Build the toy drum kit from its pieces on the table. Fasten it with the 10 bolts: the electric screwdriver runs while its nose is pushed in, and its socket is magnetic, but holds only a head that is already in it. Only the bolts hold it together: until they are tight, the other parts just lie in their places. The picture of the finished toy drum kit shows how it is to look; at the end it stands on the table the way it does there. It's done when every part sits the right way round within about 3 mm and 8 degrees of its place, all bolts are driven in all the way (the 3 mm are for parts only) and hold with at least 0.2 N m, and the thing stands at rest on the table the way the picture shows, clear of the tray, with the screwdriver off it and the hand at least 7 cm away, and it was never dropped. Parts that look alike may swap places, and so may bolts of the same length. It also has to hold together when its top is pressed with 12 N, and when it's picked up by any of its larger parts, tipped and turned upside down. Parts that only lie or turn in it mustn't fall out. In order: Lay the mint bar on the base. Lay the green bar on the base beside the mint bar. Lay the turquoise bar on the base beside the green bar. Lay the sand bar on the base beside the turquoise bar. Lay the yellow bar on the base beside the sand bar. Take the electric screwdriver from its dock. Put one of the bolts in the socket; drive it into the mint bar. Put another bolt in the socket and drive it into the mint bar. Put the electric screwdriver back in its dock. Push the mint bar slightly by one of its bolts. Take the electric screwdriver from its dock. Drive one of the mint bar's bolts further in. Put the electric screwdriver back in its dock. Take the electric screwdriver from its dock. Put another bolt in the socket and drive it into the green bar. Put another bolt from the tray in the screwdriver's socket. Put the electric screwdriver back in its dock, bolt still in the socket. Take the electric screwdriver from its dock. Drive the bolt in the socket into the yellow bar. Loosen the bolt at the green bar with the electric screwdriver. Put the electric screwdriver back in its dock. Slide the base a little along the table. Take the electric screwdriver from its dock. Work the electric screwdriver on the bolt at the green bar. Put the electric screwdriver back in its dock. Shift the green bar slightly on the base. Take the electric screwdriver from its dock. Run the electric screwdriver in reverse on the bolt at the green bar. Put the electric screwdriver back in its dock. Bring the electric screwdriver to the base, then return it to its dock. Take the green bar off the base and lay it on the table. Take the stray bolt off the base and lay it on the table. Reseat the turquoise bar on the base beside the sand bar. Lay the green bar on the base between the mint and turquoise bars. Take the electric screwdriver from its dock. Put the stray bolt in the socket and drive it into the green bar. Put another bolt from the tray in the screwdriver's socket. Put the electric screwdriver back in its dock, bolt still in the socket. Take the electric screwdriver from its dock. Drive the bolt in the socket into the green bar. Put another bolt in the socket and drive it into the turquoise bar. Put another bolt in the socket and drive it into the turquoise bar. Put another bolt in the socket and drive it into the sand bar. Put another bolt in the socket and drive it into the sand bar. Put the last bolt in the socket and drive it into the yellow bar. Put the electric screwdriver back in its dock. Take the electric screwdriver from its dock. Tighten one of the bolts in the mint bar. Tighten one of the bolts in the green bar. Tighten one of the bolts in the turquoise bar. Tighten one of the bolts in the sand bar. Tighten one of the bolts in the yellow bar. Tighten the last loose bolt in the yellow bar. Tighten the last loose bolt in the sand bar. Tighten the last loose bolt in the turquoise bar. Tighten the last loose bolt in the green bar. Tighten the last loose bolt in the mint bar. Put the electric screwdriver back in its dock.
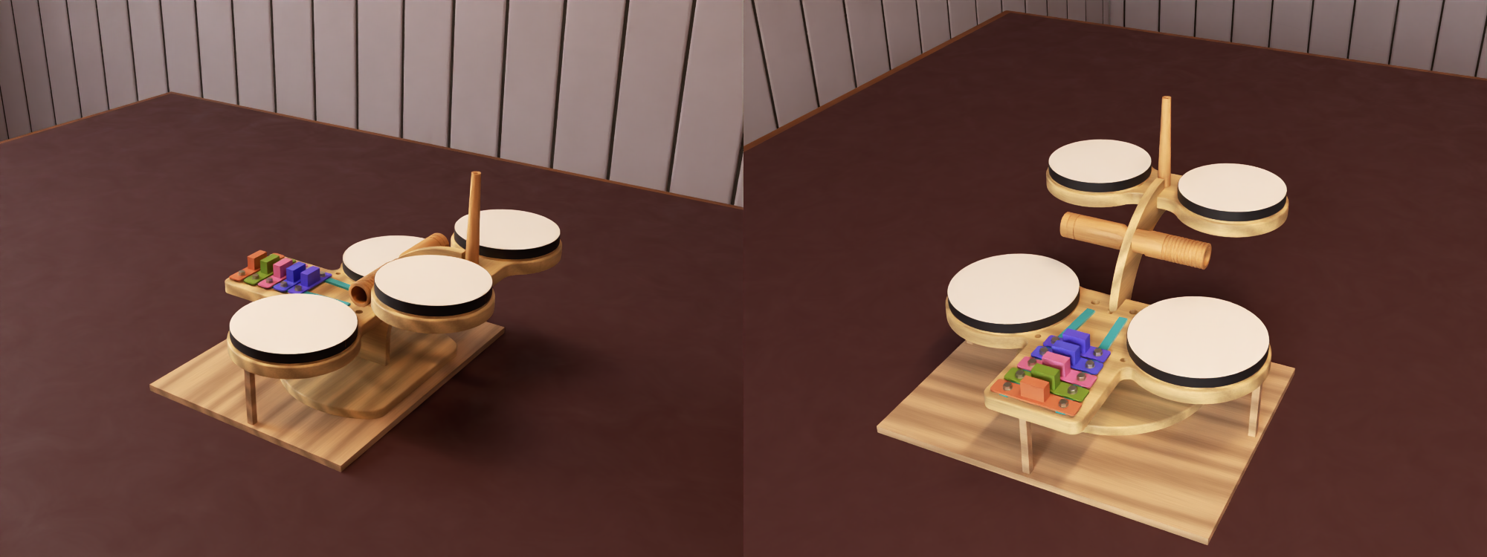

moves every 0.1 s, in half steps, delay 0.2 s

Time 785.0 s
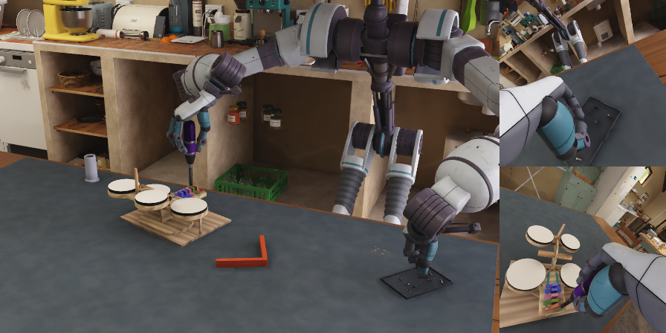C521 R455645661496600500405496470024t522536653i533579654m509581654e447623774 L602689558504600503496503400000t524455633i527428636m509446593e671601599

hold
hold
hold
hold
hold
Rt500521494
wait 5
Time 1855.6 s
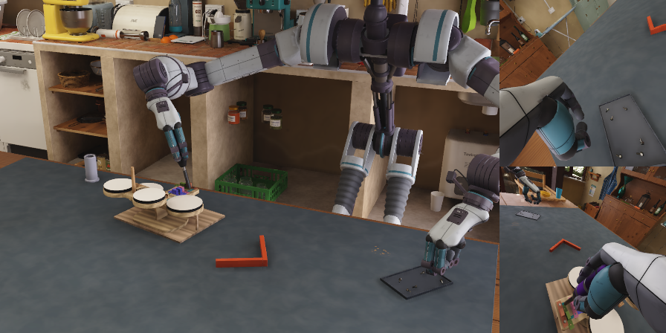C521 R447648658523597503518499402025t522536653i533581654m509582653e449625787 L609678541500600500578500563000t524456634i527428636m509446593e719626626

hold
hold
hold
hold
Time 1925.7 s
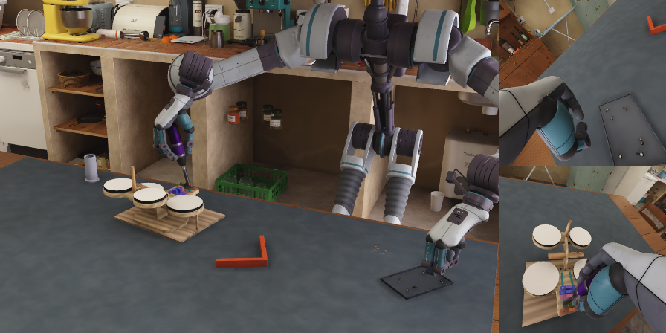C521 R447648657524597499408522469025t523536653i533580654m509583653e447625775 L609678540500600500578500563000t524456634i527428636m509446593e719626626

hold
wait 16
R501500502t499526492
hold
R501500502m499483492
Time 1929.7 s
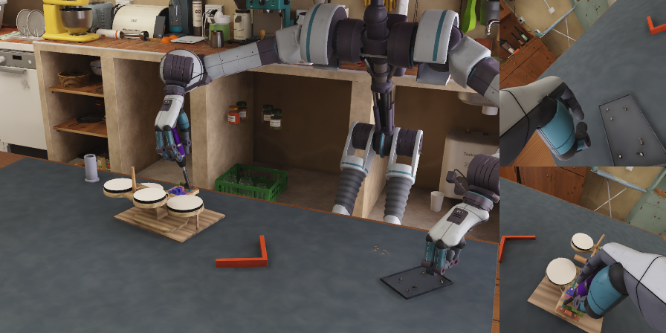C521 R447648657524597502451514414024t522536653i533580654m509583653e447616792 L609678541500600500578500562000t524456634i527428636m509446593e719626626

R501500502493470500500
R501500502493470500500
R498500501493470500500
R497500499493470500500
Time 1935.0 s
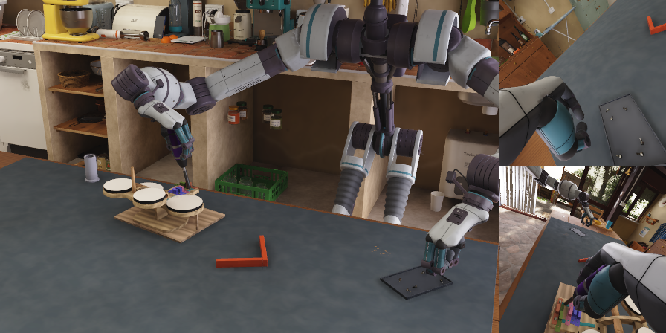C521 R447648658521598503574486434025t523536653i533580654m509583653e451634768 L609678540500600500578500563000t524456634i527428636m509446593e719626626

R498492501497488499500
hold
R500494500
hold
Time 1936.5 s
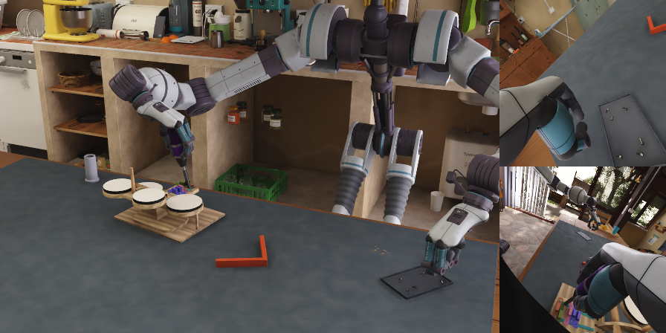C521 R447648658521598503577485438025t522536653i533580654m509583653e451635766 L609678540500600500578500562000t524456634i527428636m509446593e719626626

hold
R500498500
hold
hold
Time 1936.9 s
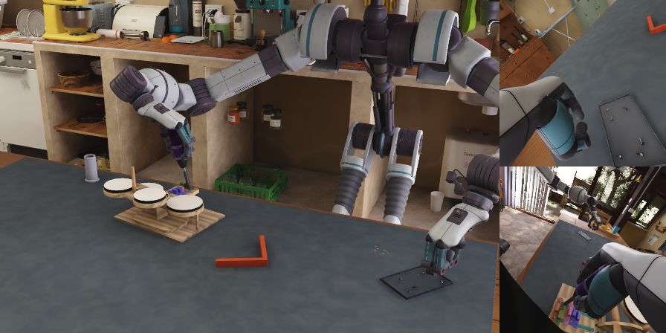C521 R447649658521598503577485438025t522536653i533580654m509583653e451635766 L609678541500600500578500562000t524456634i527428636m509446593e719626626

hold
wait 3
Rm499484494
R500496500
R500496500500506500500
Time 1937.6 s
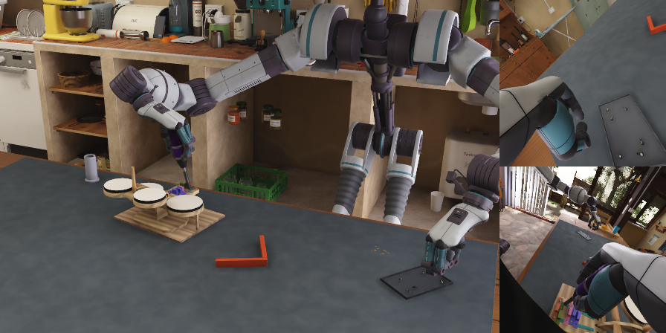C521 R447649658521598503577485438025t522536653i533580654m509583653e451635766 L609678541500600500578500562000t524456634i527428636m509446593e719626626

R500494500502508499500i499491497
R498494501500498500500
R498492501498492501500m500483493
R500494500500502500500t501526491
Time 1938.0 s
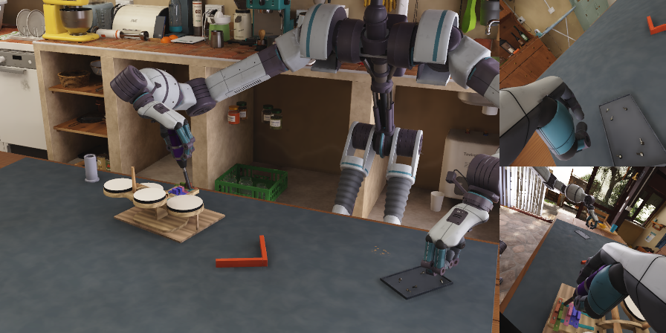C521 R447648658521598503576485437025t522536653i533580654m509583653e451635767 L609678541500600500578500563000t524456634i527428636m509446593e719626626

R500494500503510501500i498491497
R499494503500500500500
R499496503497490499500
R500498500500500500500
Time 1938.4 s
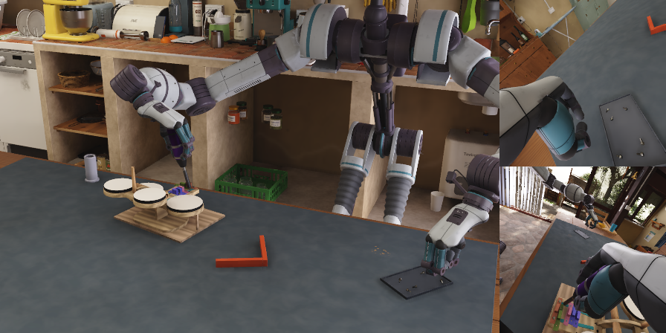C521 R447648658521598503576486436025t522536653i533580654m510583653e451634767 L609678541500600500578500562000t524456634i527428636m509446593e719626626

R501496497503510501500
R500494500500502500500
R498494501497492499500
R497498499500500500500
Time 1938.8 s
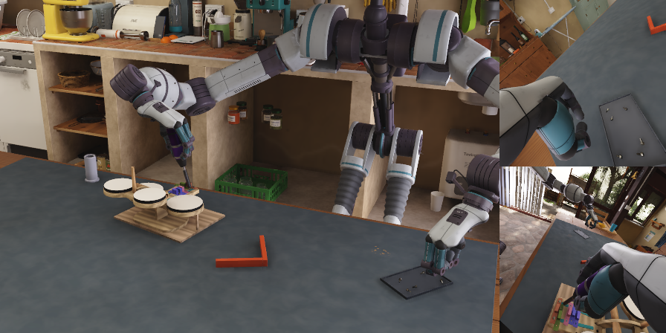C521 R447647658521598503576485437025t522536653i533580654m510583653e451634767 L609678541500600500578500563000t524456634i527428636m509446593e719626626

R499498498503510501500
R501496502501506502500
R502494503498496501500
hold
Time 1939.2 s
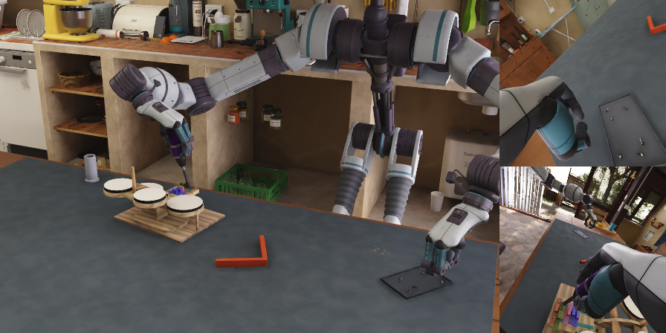C521 R447647658521598503574486434025t522536653i533580654m510583653e451634767 L609678540500600500578500562000t524456634i527428636m509446593e719626626

hold
hold
hold
R500496500t502526491
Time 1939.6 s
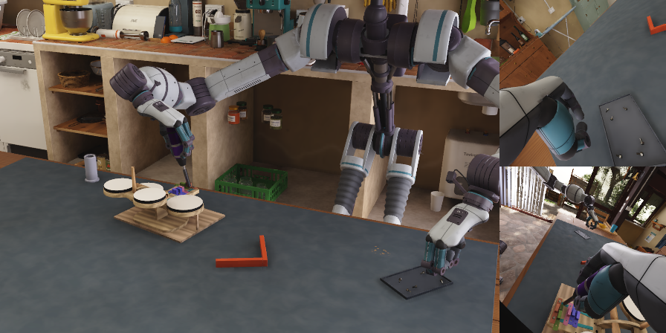C521 R447647658521598503576486436025t522536653i533580654m510583653e451634767 L609678540500600500578500562000t524456634i527428636m509446593e719626626

hold
hold
hold
Rt501526491
R500496500500502500500
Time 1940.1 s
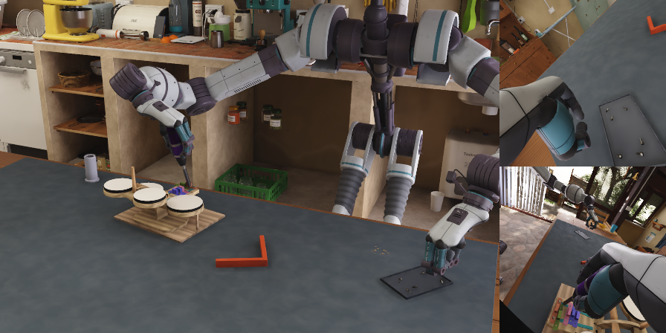C521 R447647658521598503576486436025t522536653i533580654m509583653e451634767 L609678540500600500578500562000t524456634i527428636m509446593e719626626

R501494502500510500500
R501492502503520501500
R500488504507536500500
R500484504508550502500
R500484504508558502500e497472570
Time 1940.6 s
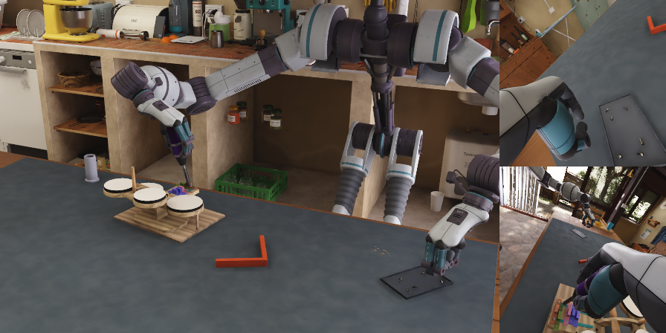C521 R447646658521598503569487428025t522536653i533580654m509583653e451633772 L609678540500600500578500562000t524456634i527428636m509446593e719626626

R499486503510560501500
R498488501510560501500
R499492498513560502500
R501492497513560502500
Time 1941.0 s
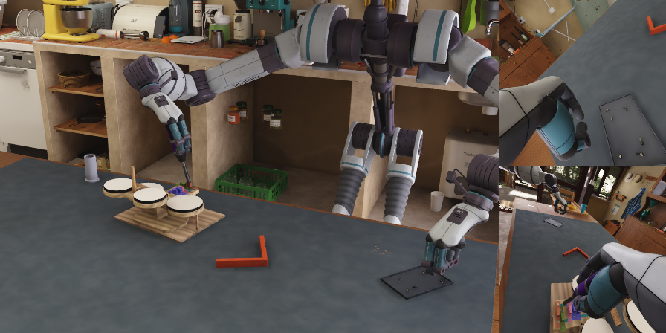C521 R447643658521598502529495404025t522536653i533580654m509583653e450627784 L609678541500600500578500563000t524456634i527428636m509446593e719626626

R501492497512560500500
R501494497510558501500
R501496497510556501500
R501498497511558503500
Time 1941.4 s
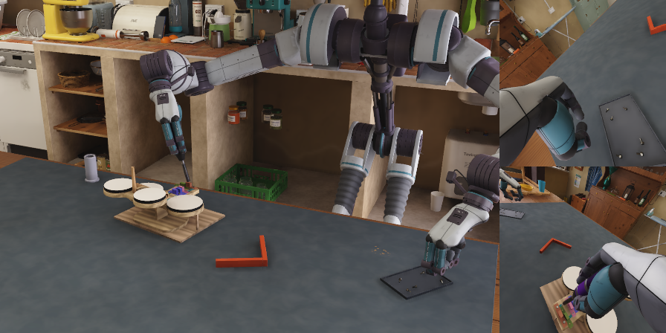C521 R447642658522598502487505401025t522536653i533580654m510583653e449621791 L609678541500600500578500562000t524456634i527428636m509446593e719626626

R499498498513560502500
R500498500513560502500
R501496497513560502500
R501498497513560502500
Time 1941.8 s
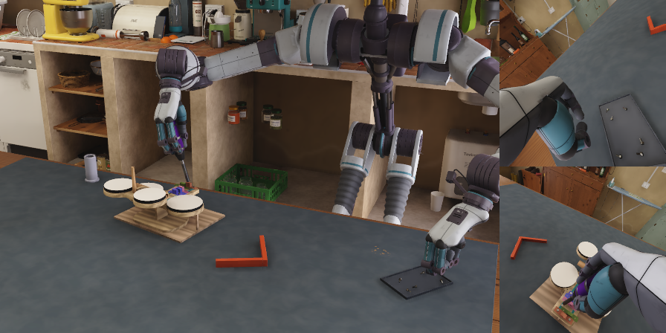C521 R446643657523597501452512413025t522536653i533580654m510583653e448619790 L609678541500600500578500563000t524456634i527428636m509446593e719626626

R501498497515558502500
R502498499515558502500
R502498499513554502500
R500498500510542501500
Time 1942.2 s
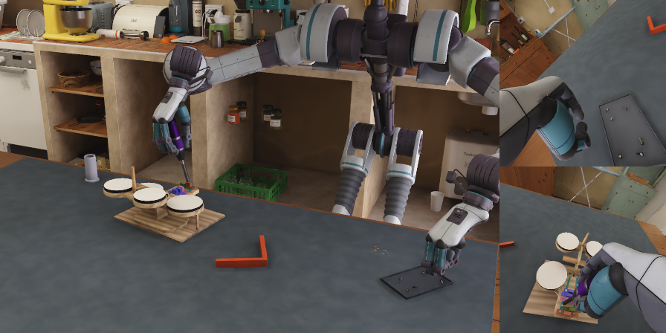C521 R447643657523597501420519443025t522536653i533580654m510583653e447623780 L609678541500600500578500563000t524456634i527428636m509446593e719626626

R500498500508528502500e497502464
R500498500506514501500
hold
hold
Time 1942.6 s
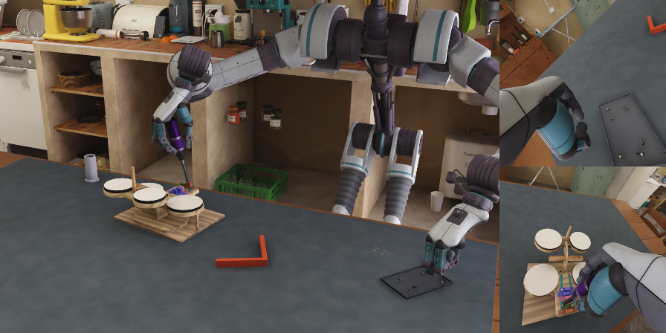C521 R447643657522597500408521468025t522536653i533580654m510583653e447625773 L609678540500600500578500563000t524456634i527428636m509446593e719626626

hold
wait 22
R500500500
R501508502
R503514501
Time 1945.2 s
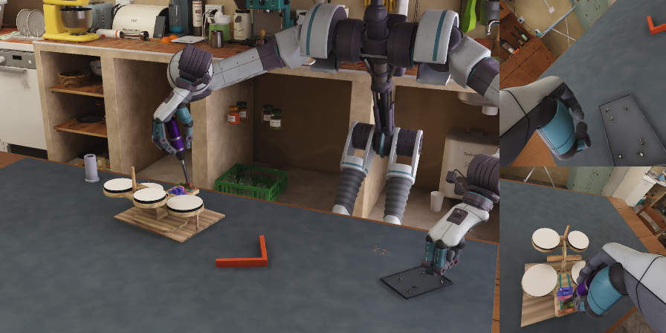C521 R446643657522597500408521469025t522537653i533580654m510583653e447625773 L609678541500600500578500562000t524456634i527428636m509446593e719626626

R504516502
R504514502
R503512501
R502506499
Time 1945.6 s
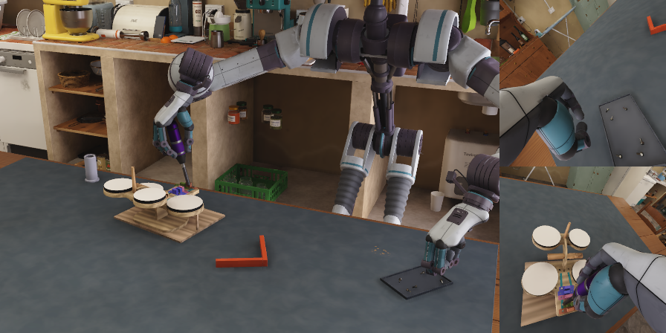C521 R447646657523597501408522469025t522537653i533580654m510583653e447626774 L609678541500600500578500562000t524456634i527428636m509446593e719626626

hold
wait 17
R501500502
hold
R500500500
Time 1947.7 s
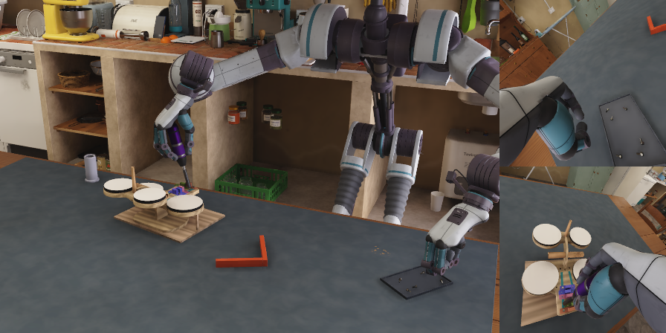C521 R447647657522597500408521469025t522537653i533580654m510583653e448626774 L609678541500600500578500563000t524456634i527428636m509446593e719626626

R500500500
R502502499
hold
R501502502i499491498
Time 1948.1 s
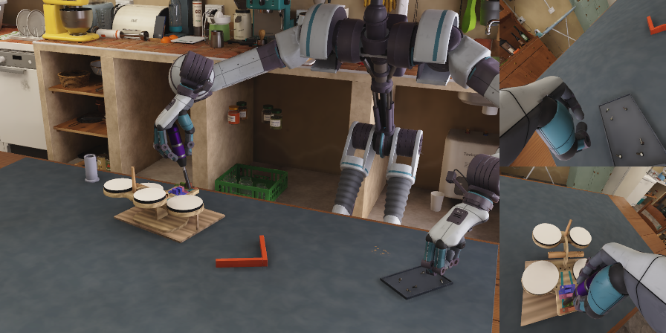C521 R447648657522597500408521469025t522537653i533580654m510583653e448626774 L609678541500600500578500563000t524456634i527428636m509446593e719626626

R501502502500492500500
R501500502497480499500
R500498500493472500500
R501498502493470500500
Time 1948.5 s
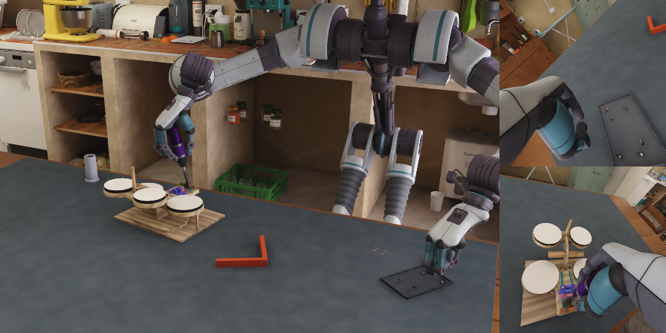C521 R448648657522597501410521463025t523537653i533580654m510583653e448625776 L609678540500600500578500563000t524456634i527428636m509446593e719626626

R501500502493470500500
R501498502493468500500
R501500502493468500500
R499500503493468500500t500526491
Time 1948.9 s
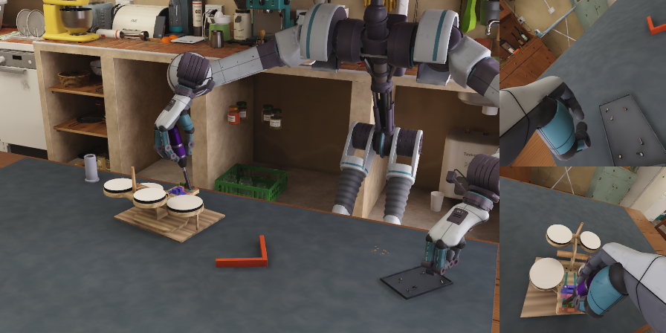C521 R448648657522598501419519445025t523537653i533580654m510583653e447622783 L609678541500600500578500562000t524456634i527428636m509446593e719626626

R499500503492470498500
R498500501492470498500
R500498500493470500500
R499500498493468500500
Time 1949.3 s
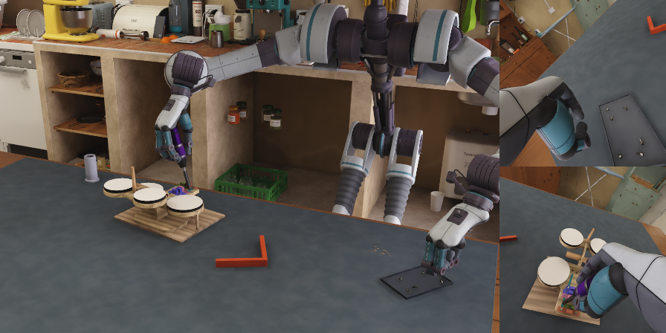C521 R448648658522598501435515425025t523537653i533580654m510583653e447618789 L609678541500600500578500562000t524456634i527428636m509446593e719626626

R500500500493468500500
R500500500493470500500
R501500502493470500500
R501500502494470499500
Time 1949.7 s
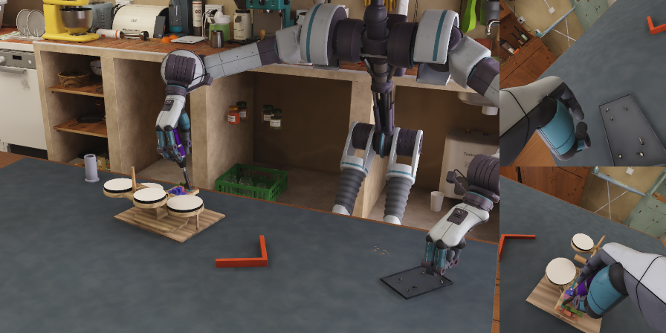C521 R448648657521598501451512413025t523537653i533580654m510583653e448616793 L609678541500600500578500562000t524456634i527428636m509446593e719626626

R499500503494470499500
R498500501493470500500
R498500501493468500500
R498500501494468499500
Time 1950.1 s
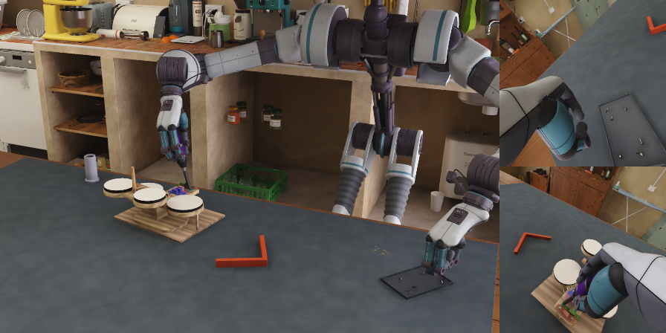C521 R447648658521598501474507404025t523537653i533580654m510583653e448616794 L609678540500600500578500562000t524456634i527428636m509446593e719626626

R500500500494470499500
R500500500493470500500
R500500500493470500500
R500500500494470499500
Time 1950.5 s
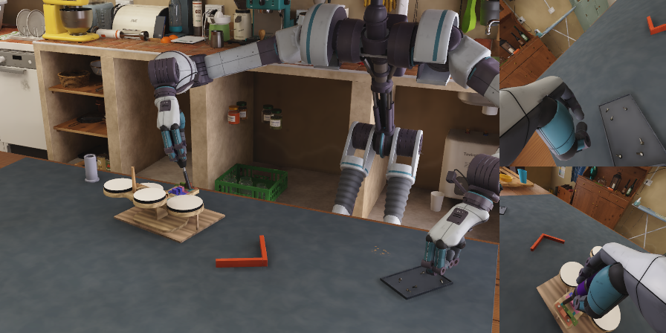C521 R447648658521598501493503400025t523537653i533580654m510583653e448618793 L609678541500600500578500563000t524456634i527428636m509446593e719626626

R500500500494470499500
R500500500494470499500
R500500500493468500500
R500500500493468500500
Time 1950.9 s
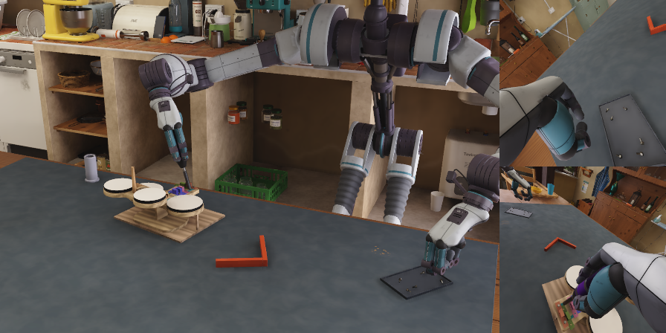C521 R447648658521598501516498401025t523537653i533580654m510583653e449622790 L609678541500600500578500563000t524456634i527428636m509446593e719626626

R500500500496478500500t499526491
R500500500500490500500
hold
hold
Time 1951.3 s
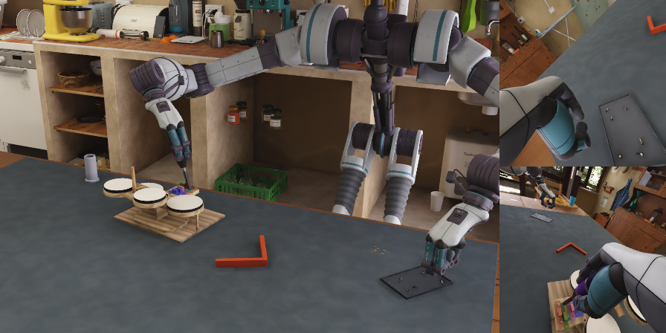C521 R447648658521598501533493406025t523537653i533580654m510583653e449625786 L609678541500600500578500562000t524456634i527428636m509446593e719626626

hold
hold
hold
Re516546483
hold
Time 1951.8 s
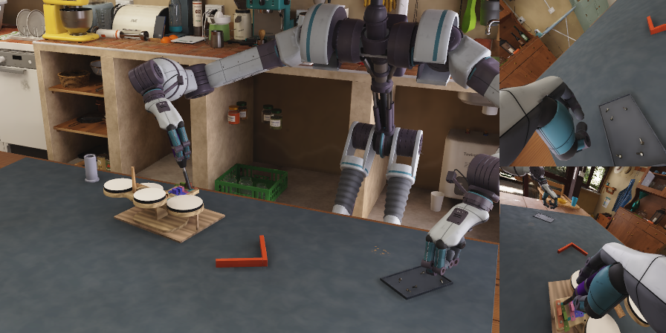C521 R447648658521598501534494406025t523537653i533580654m510583653e449625786 L609678541500600500578500562000t524456634i527428636m509446593e719626626

Rt500526491
hold
hold
hold
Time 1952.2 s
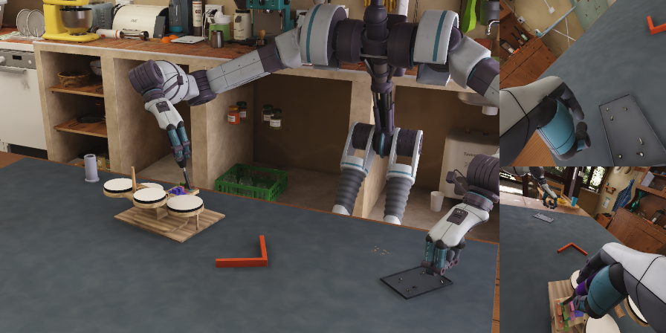C521 R447648658521598501534494406025t522537653i533580654m510583653e451630784 L609678540500600500578500562000t524456634i527428636m509446593e719626626

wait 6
R500500500500496500500
R500498500497492499500
R498498501497488499500
R498496501497486499500
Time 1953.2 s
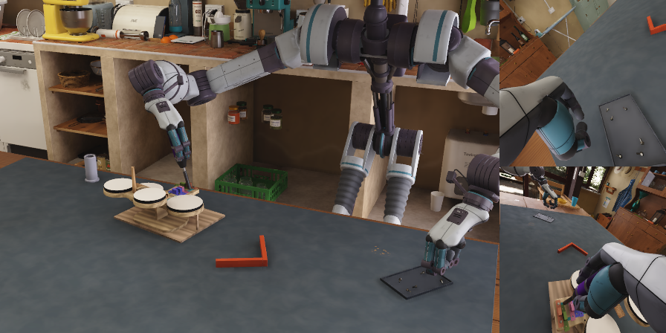C521 R447648658521598501535494407025t522537653i533580654m510583653e451631783 L609678541500600500578500563000t524456634i527428636m509446593e719626626

R500496500498486501500
R499496498497486502500
R500494500496486500500
R501494502497486499500i498491497
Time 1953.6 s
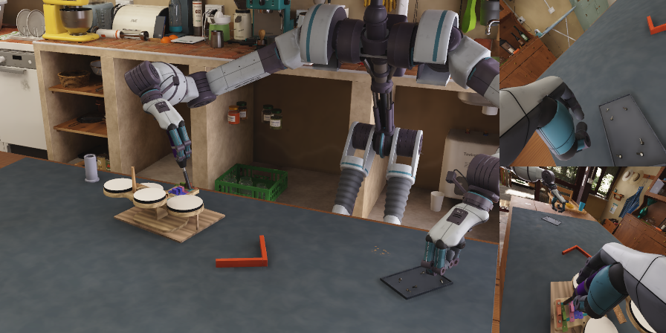C521 R447648658521598501544492411025t522536653i533580654m510583653e451632781 L609678540500600500578500563000t524456634i527428636m509446593e719626626

R500494500497486499500
R498494501498486501500
R498494501498486501500i499491497
R498494501497486499500
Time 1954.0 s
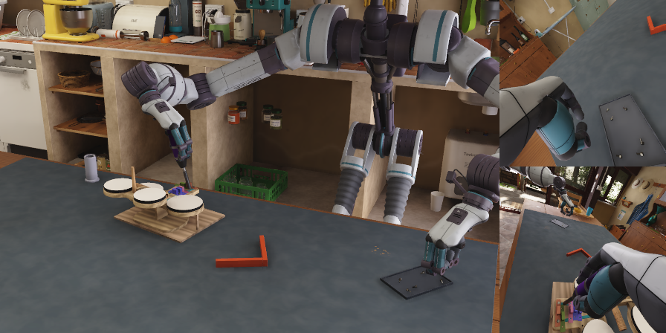C521 R447648658521598501554489416025t522536653i533580654m510583653e451633778 L609678540500600500578500563000t524456634i527428636m509446593e719626626

R500494500497486499500
R500494500497486499500
R503494501498486501500
R500494500498486501500
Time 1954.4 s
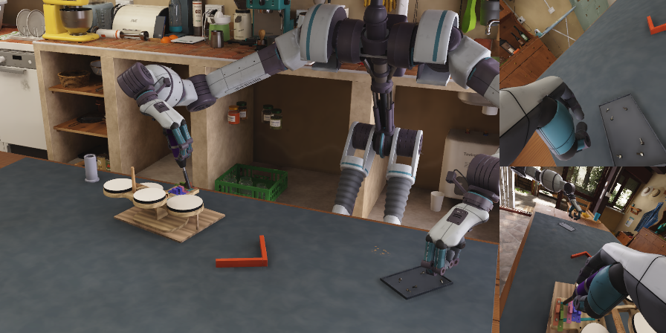C521 R447648658521598501561488422025t522536653i533580654m510583653e451634775 L609678540500600500578500563000t524456634i527428636m509446593e719626626

R500492500497486499500
R500494500497488499500
R500494500496488500500
R498494501496486500500
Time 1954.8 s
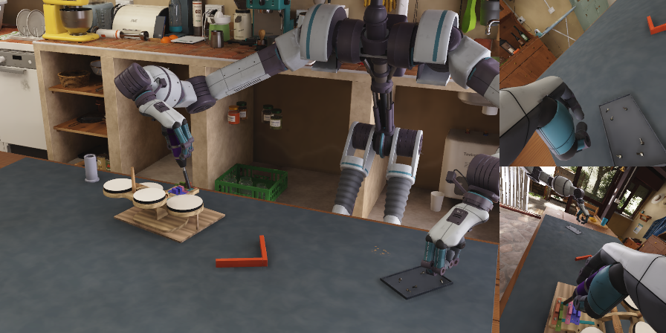C521 R447648658521598501569486429025t522536653i533580654m510583653e451634771 L609678540500600500578500563000t524456634i527428636m509446593e719626626

R498492501497486499500
R500492500498486501500
R501494502498488501500
hold
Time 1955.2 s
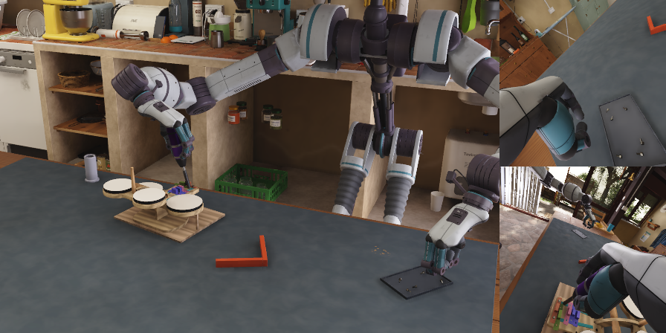C521 R447648658520598500576484437025t522536653i533580654m510583653e451635768 L609678540500600500578500563000t524456634i527428636m509446593e719626626

hold
R498494501
hold
hold
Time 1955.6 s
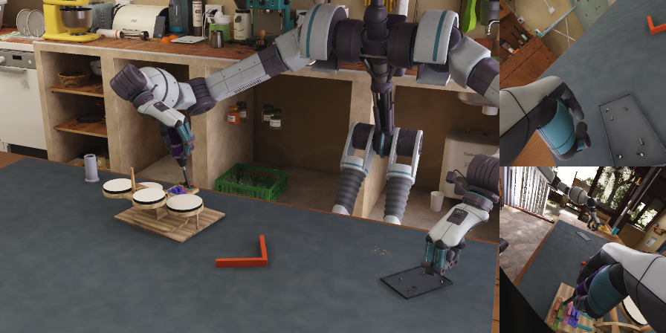C521 R447647658520598500578484439025t522536653i533580654m510583653e451635768 L609678540500600500578500562000t524456634i527428636m509446593e719626626

Rt501526491
hold
hold
hold
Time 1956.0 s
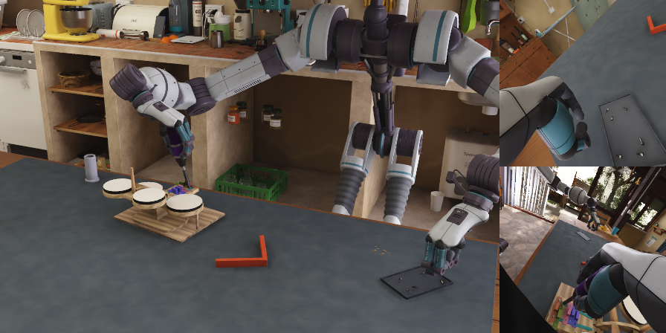C521 R447647658520598500578484439025t523536653i533580654m510583653e451634767 L609678540500600500578500562000t524456634i527428636m509446593e719626626

R501498502
R500502500
R500504500
R503504501
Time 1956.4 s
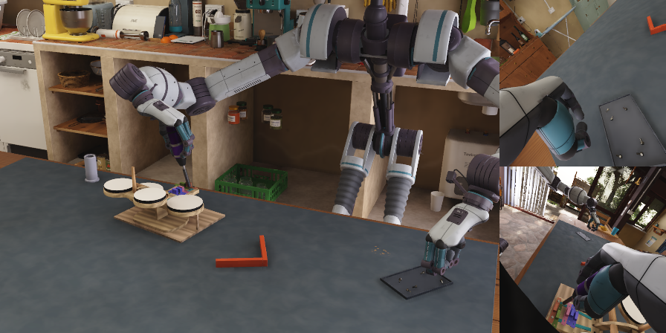C521 R447647658520598500578484439025t523536653i533580654m510583653e451634768 L609678541500600500578500562000t524456634i527428636m509446593e719626626

hold
hold
hold
hold
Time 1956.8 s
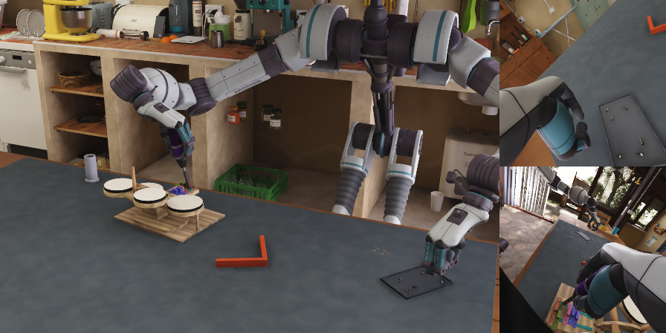C521 R447648658520598501578484439025t523536653i533580654m510583653e451635768 L609678541500600500578500562000t524456634i527428636m509446593e719626626

hold
hold
hold
hold
hold
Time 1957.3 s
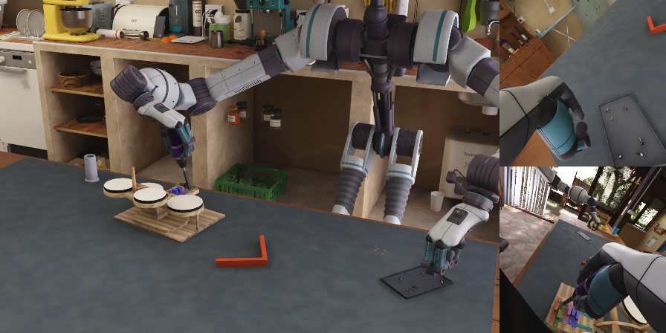C521 R447648658520598501578484439025t523536653i533580654m510583653e451635768 L609678540500600500578500562000t524456634i527428636m509446593e719626626

hold
R500496500500504500500
R500494500502508499500
hold
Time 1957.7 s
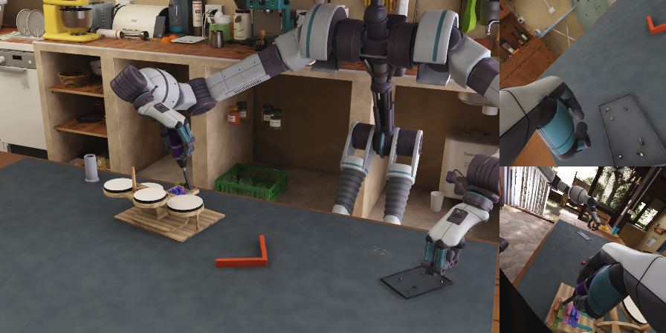C521 R447648658520598500577484438025t523536653i533580654m510583653e451635768 L609678540500600500578500563000t524456634i527428636m509446593e719626626

R499494498498496501500
R499494498498494501500
R500496500502506499500
hold
